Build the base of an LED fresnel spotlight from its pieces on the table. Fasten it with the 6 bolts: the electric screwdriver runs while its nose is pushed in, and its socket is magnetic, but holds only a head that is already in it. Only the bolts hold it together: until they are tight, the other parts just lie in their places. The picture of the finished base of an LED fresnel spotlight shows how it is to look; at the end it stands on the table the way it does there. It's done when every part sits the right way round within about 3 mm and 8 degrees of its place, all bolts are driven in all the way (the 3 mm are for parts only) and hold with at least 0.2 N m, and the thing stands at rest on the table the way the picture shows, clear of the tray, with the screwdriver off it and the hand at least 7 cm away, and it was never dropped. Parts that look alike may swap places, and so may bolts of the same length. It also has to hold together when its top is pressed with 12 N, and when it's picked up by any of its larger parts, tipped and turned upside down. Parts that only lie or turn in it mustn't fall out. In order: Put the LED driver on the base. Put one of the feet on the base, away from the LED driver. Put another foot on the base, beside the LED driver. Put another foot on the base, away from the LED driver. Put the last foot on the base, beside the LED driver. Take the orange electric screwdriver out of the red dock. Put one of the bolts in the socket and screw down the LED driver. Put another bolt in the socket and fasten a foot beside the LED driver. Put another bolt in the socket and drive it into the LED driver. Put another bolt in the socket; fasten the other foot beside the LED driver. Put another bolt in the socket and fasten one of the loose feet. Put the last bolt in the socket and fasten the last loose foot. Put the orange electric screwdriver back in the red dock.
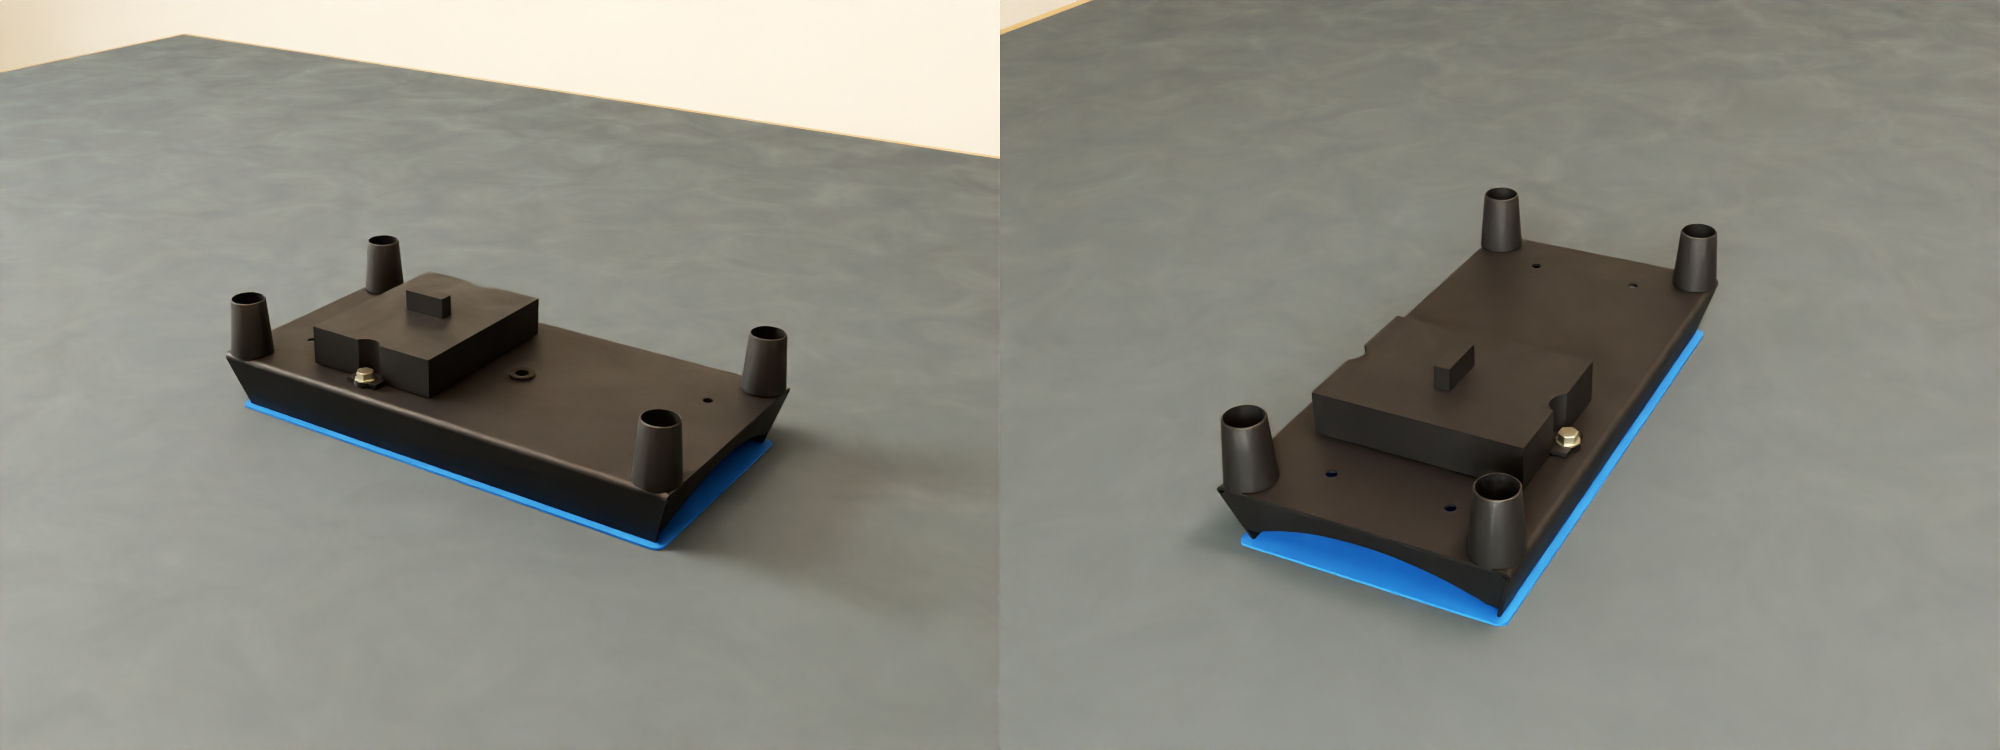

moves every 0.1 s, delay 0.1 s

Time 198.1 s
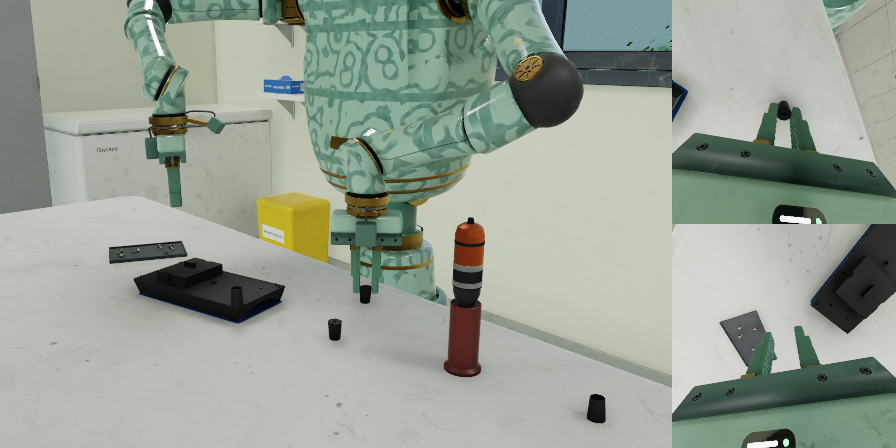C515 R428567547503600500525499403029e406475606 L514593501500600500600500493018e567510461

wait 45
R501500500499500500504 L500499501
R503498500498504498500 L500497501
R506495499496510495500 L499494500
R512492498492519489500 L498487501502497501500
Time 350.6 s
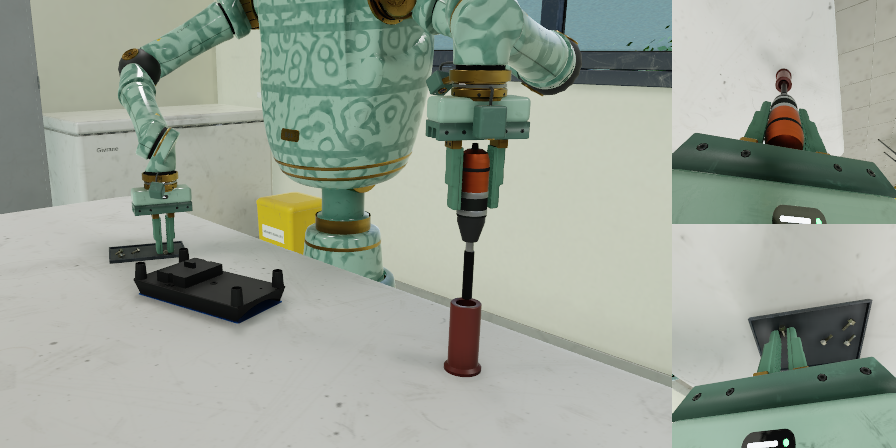C515 R416596567500600499408499461010e392508627 L543543443500600500598500518037e581503503

R500501501 L500493500
hold
R500500500500500500490
hold
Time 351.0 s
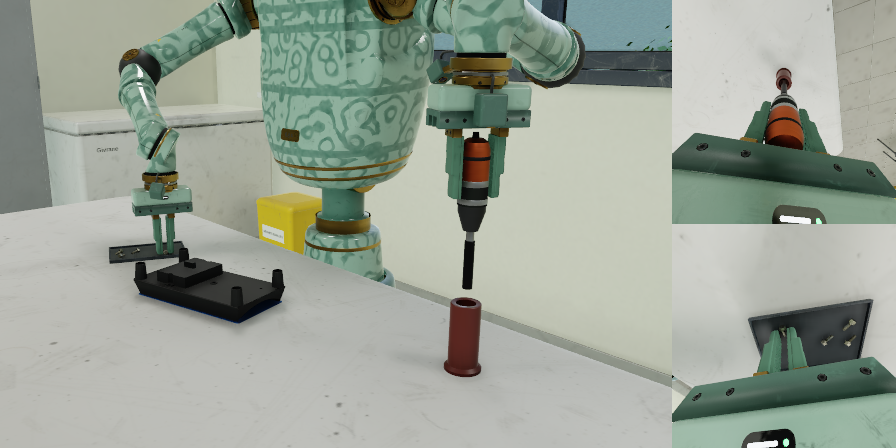C515 R416596567500600499408499461010e392508627 L543541443500600500598500518037e582500502

hold
L500498501
hold
hold
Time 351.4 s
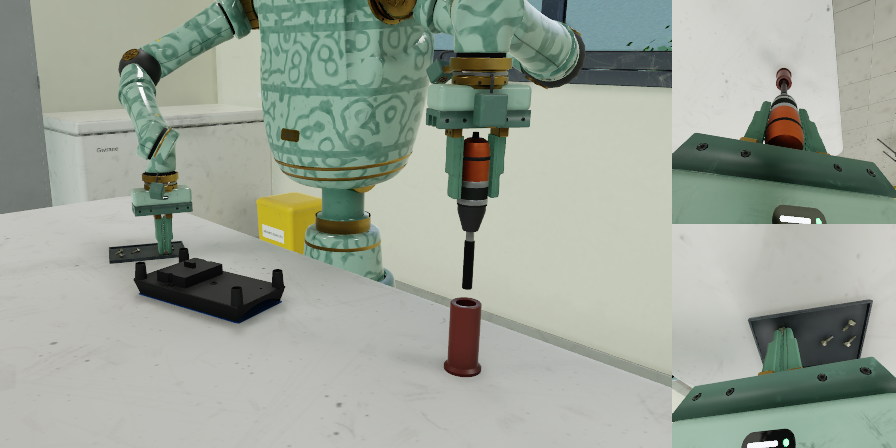C515 R416596567500600499408499461002e392508627 L543541443500600500598500518037e582500502

L500498500
R500500501
hold
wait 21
R500499501 L498498503500499500500
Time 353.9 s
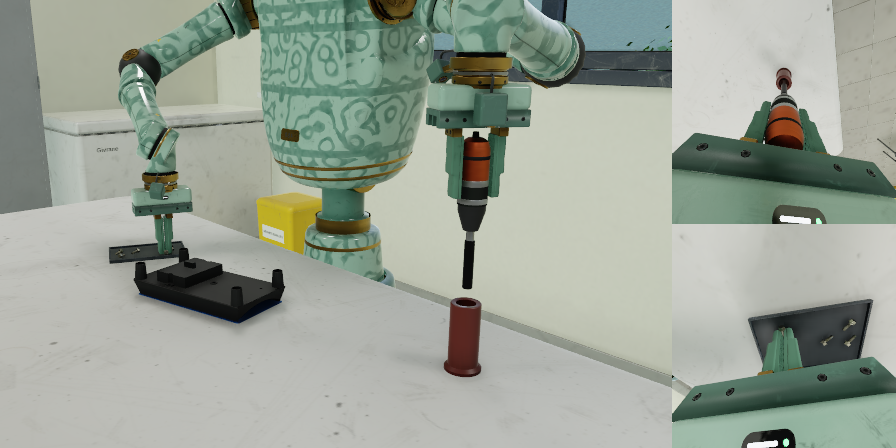C515 R416596567500600499408499461002e392508627 L543541443500600500598500518037e582500502

R500497501 L492498509500498500500
R501492500498500499500 L484497517500496500500
R502485498494499496500 L475496526500493500500
R507481496488496490500 L469496534500490500500e504494501
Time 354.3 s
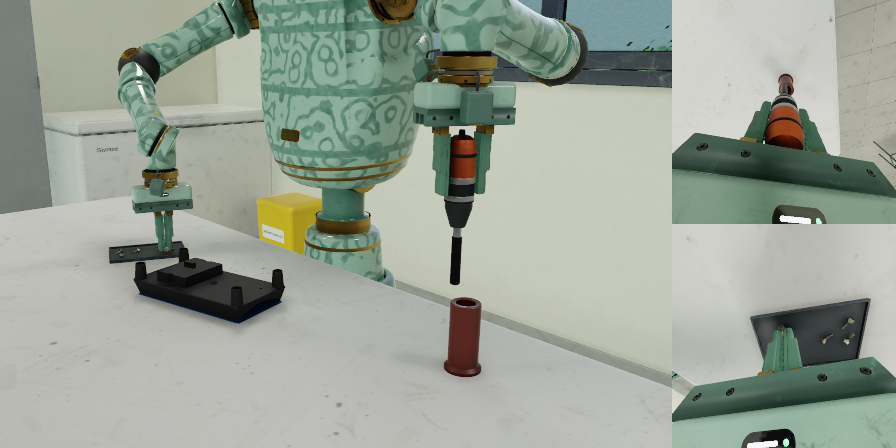C515 R416594567501600497408500461002e391508628 L538540448500600500597500523037e583499502

R515481493481494484500 L466495538500489500500
R523482490474492479500 L464495540501489501500
R528484488468491476500 L465495540501490501500
R530487487466492476500 L466494538500490500500e495482488
